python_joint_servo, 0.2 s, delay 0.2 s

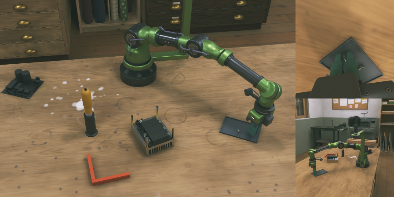R joints -43 71 -4 33 -25 98 -19, 431 399 24, -9 -6 -99, 50 -86 0, 11. Camera 1372 -139 1070, -74 10 -66, 13 99 0
arm.servo_j([-0.758, 1.240, -0.065, 0.579, -0.440, 1.709, -0.334])
arm.gripper.move(0.011)

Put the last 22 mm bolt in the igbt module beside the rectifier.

arm.servo_j([-0.756, 1.157, -0.038, 0.700, -0.450, 1.645, -0.466])
arm.gripper.move(0.000)
